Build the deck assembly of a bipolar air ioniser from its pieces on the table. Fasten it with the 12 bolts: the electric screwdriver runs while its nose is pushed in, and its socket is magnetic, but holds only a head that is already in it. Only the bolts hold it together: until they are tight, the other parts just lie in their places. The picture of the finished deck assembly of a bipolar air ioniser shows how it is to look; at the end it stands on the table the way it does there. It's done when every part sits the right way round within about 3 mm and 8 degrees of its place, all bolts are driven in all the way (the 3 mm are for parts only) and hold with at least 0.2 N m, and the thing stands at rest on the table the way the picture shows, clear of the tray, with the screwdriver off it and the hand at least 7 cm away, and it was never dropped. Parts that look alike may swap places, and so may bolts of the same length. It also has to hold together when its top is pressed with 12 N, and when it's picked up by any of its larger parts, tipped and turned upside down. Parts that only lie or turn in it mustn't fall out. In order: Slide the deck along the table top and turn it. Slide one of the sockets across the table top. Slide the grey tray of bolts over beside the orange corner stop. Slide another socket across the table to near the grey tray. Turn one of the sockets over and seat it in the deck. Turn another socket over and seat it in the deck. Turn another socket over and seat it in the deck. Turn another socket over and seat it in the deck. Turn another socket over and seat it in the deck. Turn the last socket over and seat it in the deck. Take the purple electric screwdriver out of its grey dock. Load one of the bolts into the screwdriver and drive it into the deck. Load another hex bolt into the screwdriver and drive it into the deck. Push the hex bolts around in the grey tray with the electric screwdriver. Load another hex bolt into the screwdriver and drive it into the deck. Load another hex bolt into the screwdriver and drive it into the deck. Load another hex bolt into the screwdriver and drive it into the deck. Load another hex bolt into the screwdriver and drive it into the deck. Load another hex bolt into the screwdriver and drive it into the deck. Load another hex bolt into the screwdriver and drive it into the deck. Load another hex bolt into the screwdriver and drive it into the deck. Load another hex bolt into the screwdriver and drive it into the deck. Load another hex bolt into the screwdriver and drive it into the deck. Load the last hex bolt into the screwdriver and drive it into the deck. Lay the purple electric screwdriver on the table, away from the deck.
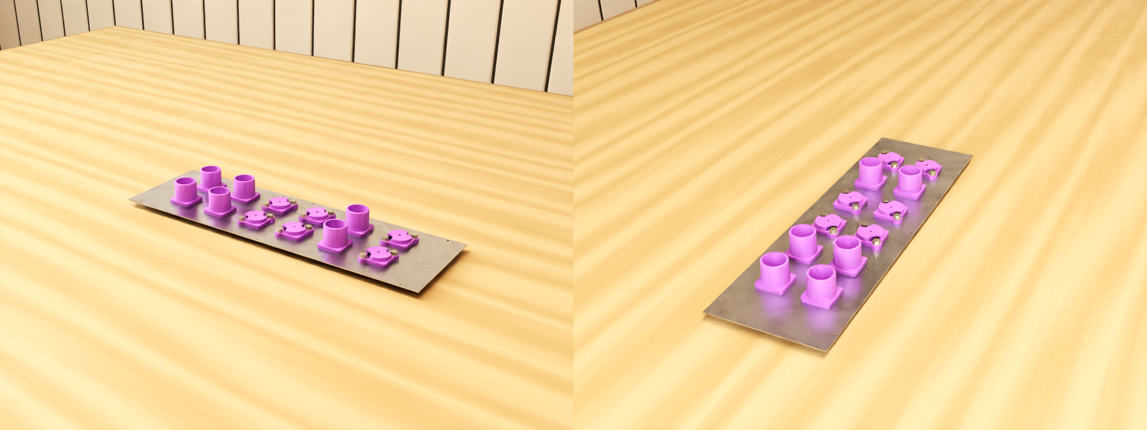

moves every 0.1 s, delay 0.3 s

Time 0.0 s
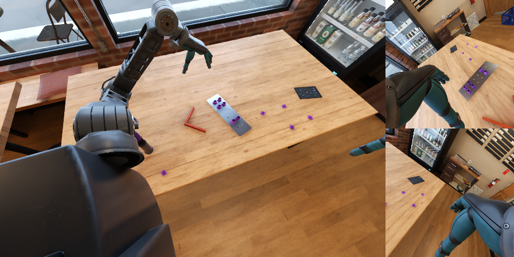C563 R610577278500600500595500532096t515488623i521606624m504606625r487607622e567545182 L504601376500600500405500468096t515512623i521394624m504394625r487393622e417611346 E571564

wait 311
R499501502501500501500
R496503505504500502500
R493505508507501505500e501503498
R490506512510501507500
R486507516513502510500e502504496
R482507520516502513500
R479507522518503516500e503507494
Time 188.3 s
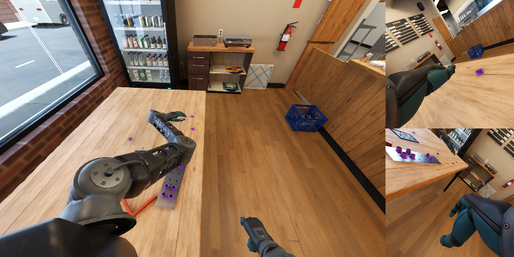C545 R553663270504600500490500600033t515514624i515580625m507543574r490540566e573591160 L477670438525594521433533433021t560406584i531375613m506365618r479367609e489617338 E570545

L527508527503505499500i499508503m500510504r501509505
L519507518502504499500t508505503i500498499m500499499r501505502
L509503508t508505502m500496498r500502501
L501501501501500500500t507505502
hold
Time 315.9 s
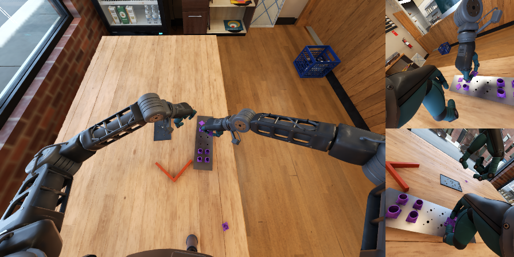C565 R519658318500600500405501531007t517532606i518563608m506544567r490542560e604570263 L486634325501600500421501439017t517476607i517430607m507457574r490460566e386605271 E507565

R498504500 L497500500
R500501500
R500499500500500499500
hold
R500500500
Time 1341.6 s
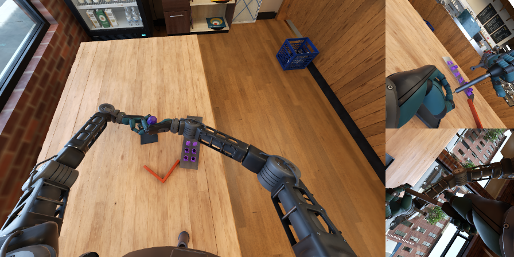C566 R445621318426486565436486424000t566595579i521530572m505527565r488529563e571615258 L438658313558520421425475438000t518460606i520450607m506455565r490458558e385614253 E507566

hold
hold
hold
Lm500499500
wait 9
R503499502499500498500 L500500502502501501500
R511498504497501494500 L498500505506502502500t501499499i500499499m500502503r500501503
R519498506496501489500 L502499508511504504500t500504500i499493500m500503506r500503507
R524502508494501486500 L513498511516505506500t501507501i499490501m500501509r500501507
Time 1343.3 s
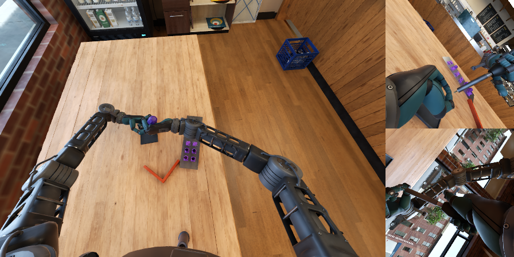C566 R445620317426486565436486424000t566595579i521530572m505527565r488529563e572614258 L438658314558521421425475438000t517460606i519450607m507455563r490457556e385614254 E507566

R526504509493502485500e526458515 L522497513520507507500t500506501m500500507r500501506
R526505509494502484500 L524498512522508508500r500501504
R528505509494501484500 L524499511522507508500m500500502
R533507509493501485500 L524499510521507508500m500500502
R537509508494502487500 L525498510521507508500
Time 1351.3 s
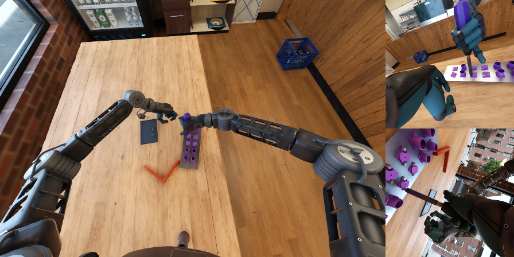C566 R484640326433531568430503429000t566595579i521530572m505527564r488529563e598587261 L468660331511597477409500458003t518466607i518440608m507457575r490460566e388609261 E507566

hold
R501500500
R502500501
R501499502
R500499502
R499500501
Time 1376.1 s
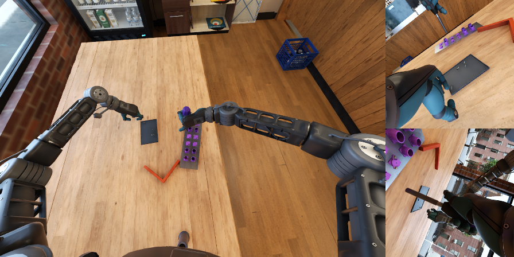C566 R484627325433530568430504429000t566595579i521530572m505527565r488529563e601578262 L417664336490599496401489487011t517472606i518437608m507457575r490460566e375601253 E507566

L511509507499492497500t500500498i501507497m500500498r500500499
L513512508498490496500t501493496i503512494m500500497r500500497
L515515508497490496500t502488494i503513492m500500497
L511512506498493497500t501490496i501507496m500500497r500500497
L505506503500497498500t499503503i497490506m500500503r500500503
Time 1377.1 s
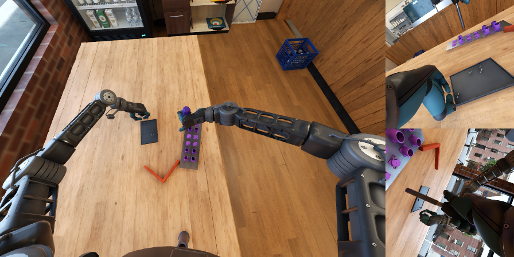C566 R484627325433530568430504429000t566595579i521530572m505527565r488529563e601578262 L426670340500600490405497469001t518465605i518441608m507457574r490460566e380606255 E507566

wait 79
L499499500500500501500t500507500i499493500
L497497501500502501500
L495495501501503501500t499510500i498490500
L495494500501504502500t499509502i499492500
L495494500501504502500t499508501i499491500
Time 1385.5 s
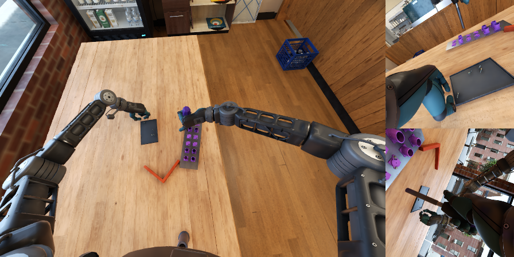C566 R484627325433530568430504429000t566595579i521530572m505527565r488529563e601578262 L426670340499600490405496469008t517470606i518436608m507457575r490460566e380606256 E507566

L495494500501504502500t499509502i499491502
L494493500501504502500t499508503i499491505
L494493500501504502500t498510510i499493510
L493493500501505502500t499507509i499493510
L491494500502507503500t500510512i500492511
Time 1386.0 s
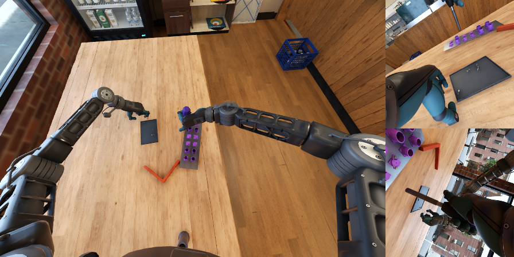C566 R484627325433530568430504429000t566595579i521530572m505527565r488529563e601578262 L423667340495600492403494476030t516484608i516422610m507457575r490460566e379604256 E507566

L487496500502509504500i500491507
L484499500502511505500t501506504
L486501501502509504500t500503501
L494501500501505502500
L499500500t500502500
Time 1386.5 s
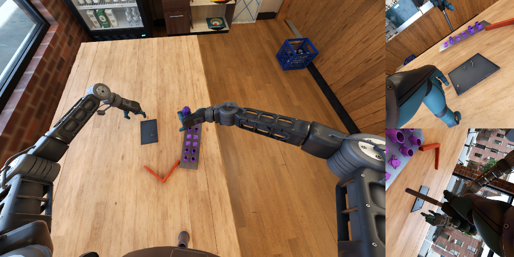C566 R484627325433530568430504429000t566595579i521530572m505527565r488529563e601578262 L417664340489599497401489489051t515498624i515407625m507457575r490460566e378602257 E507566

hold
hold
Lt499500500
hold
hold
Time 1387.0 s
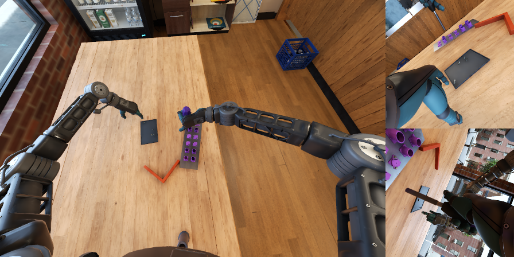C566 R484627325433530568430504429000t566595579i521530572m505527565r488529563e601578262 L414665340486599499401486495055t515501624i515406625m507457575r490460566e379601257 E507566

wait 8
L500500500
hold
hold
L501501498
L501502496
L501503495
L501503495
L501503495
L501503495
L500504496
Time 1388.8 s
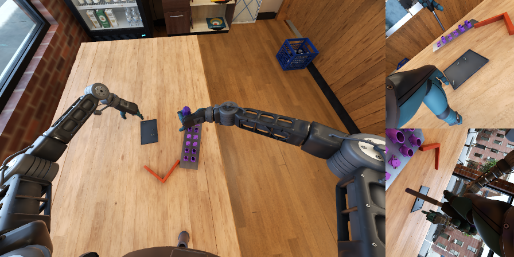C566 R484627325433530568430504429000t566595579i521530572m505527565r488529563e601578262 L415666339486599499401486495055t515501624i515406625m507457575r490460566e378602256 E507566

L500504496
L501505498
L500505499
L500504500
L500502501501500500500
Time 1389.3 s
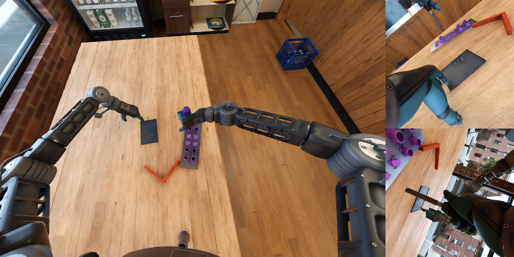C566 R484627325433530568430504429000t566595579i521530572m505527565r488529563e601578262 L415668336486599499401486495055t515501624i515406625m507457575r490460566e377602254 E507566

hold
L500501500
L500502500
L500500500
hold
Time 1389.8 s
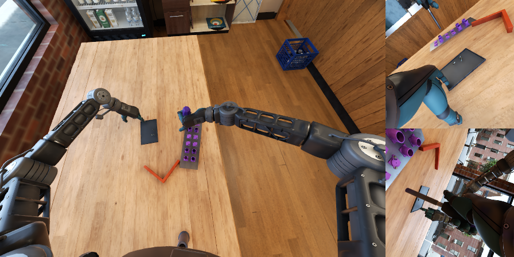C566 R484627325433530568430504429000t566595579i521530572m505527565r488529563e601578262 L415669336486599499401486495055t515501624i515406625m507457575r490460566e377603254 E507566

hold
hold
hold
hold
hold
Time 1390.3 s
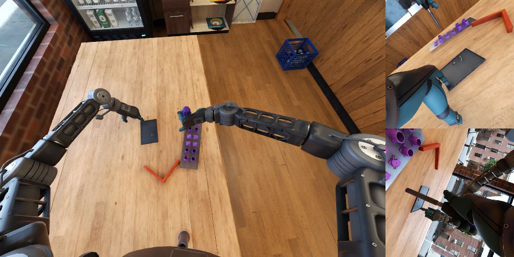C566 R484627325433530568430504429000t566595579i521530572m505527565r488529563e601578262 L415669336486599499401486495055t515501624i515406625m507457575r490460566e377603254 E507566

hold
L502500499
L505500498499500500500
L506500497
L507500497
L506500497
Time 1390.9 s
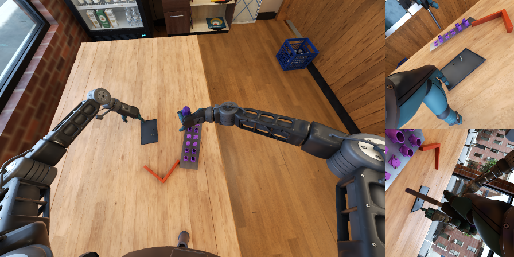C566 R484627325433530568430504429000t566595579i521530572m505527565r488529563e601578262 L416669336486599499401486495055t515501624i515406625m507457575r490460566e377603254 E507566

L505500496
L505500495
L506500495
L505499497
hold
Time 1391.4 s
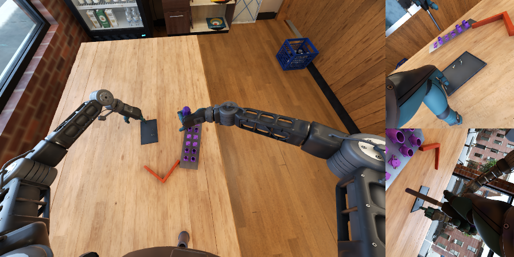C566 R484627325433530568430504429000t566595579i521530572m505527565r488529563e601578262 L419669334486599499401486495055t515501624i515406625m507457575r490460566e376603253 E507566

hold
hold
hold
L500500500
hold
L500499500t500496500i500504500
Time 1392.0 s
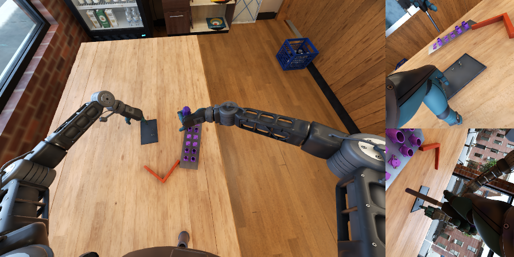C566 R484627325433530568430504429000t566595579i521530572m505527565r488529563e601578262 L420669333486599499401486495055t515501624i515406626m507457575r490460566e376603252 E507566

L500491500499499500500t501491496i500511489
L500481501498498499500t500488488i500511487
L501481502495494496500t501488483i502510484
L502488504490490494500t501491487i502510491
L503495503487488493500t501488493i501511496
L503497503488488493500t501490498i501510499
L503498503488488493500t501489499i501512500
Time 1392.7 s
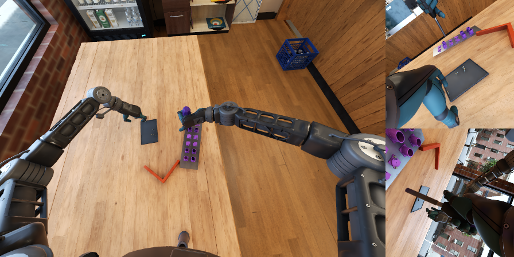C566 R484627325433530568430504429000t566595579i521530572m505527565r488529563e601578262 L421662333492599489401490487029t516484609i516424608m507457575r490460566e376602254 E507566

L502498504488487493500i501505500
L503498504489487493500i501505500
L504499503490486494500t500495500i500503500
L505501502493483496500t500503499i501505498m500500499r500500499
L505503502497481498500t501495497i502511495m500500497r500500497
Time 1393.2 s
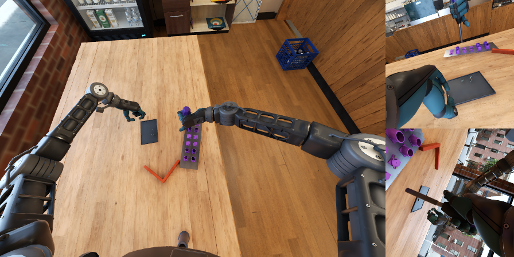C566 R484627325433530568430504429000t566595579i521530572m505527565r488529563e601578262 L423661334510594467406498466008t517470606i518437608m507457575r490460566e380604257 E507566

L505507501503481503500t501488494i503515492m500500497
L506510500509483508500t501487494m500500497r500500497
L507513500512484511500t499504503i498491505m499500502r500500502e479491477
L507516500513484511500t499504503
L506516500512485509500m500500502
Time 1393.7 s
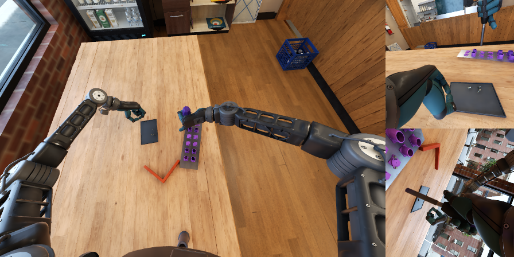C566 R484627325433530568430504429000t566595579i521530572m505527565r488529563e601578262 L426663335519594472422497437000t518462602i520450603m507457571r490460563e375605250 E507566

L506515499510488508500t500501501m500500501
L504510499506493505500
L502503500503497501500
hold
hold
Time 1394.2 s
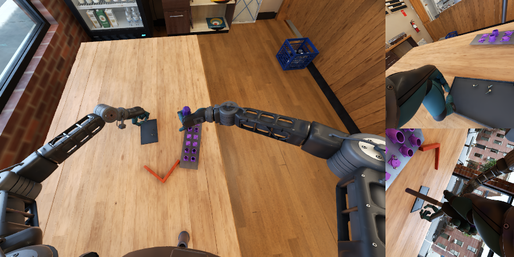C566 R484627325433531568430504429000t566595579i521530572m505527565r488529563e601578262 L429671335507600494440499420002t517466606i518440608m506457574r490460566e369602243 E507566

hold
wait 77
Lt500504500i500496500
L497497502497504498500t500508502i499492500
L494492504493509495500t500503500i499497500
L492489507491512492500t499509500i498489500
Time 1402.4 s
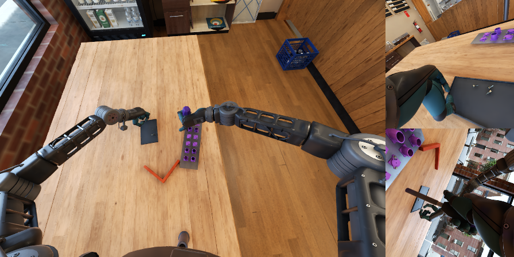C566 R484627325433530568430504429000t566595579i521530572m505527565r488529563e601578262 L429671335508600495440500420003t518466606i518440608m506457574r490460566e369602242 E507566

L492489507490513491500t500504500i500497500
L493490507490513492500t498514503i498487502
L493490507491512492500t499505502i500497501
L493489507492513493500t498510505i498488508
L492489507493515494500t500506507i499490512
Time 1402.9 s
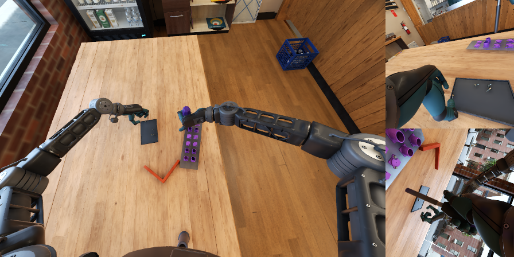C566 R486629331433530568430504429000t566595579i521530572m505527565r488529563e603580268 L428669343517596478426498432019t517476607i517429608m506457574r490460566e377606256 E507566

L492490507497517498500t499508509i499489511
L493491506503519502500t500512511i500491508
L493495505509519506500t501511508i500493504
L493500504513518509500
L494504503516517510500
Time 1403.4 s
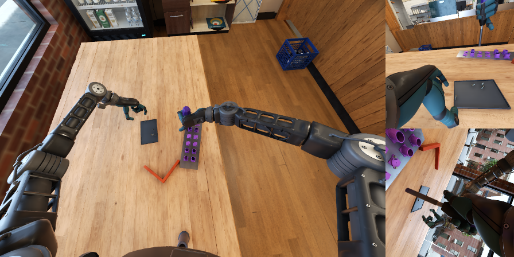C566 R484627325433530568430504429000t566595579i521530572m505527565r488529563e601578262 L422661340517592464410499456042t515491618i515411622m506457574r490460566e385603263 E507566

L494507502516516510500t501501500
L494509502515515509500t498501500
L494509502514513508500t498501500
L496505502509508505500
L499502501
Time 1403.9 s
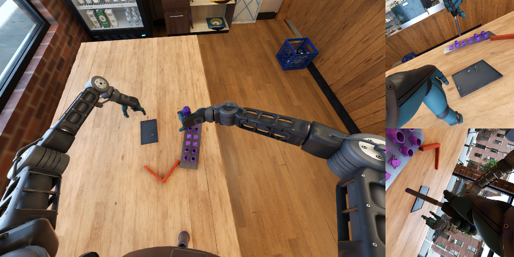C566 R484627325433530568430504429000t566595579i521530572m505527565r488529563e601578262 L418662343492599487401491486054t517500624i515406625m506457574r490460566e383602262 E507566

hold
hold
hold
hold
hold
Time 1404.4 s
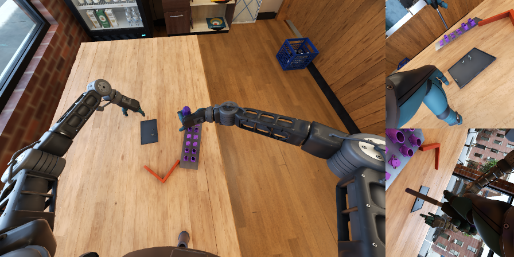C566 R484627325433530568430504429000t566595579i521530572m505527565r488529563e601578262 L416664344486599499401486495055t515501624i515406625m506457574r490460566e382602260 E507566

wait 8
L500501498
L501504492e493497494
L501506488
L500508490
L500508495
L501506498
L502504499
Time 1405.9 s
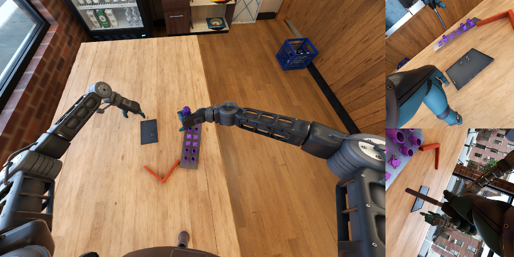C566 R484627325433530568430504429000t566595579i521530572m505527565r488529563e601578262 L416667341486599499401486495055t515501624i515406625m506457574r490460566e379602258 E507566

L502502499
L502501498
L501501498
L501500497
L502500497i501500500
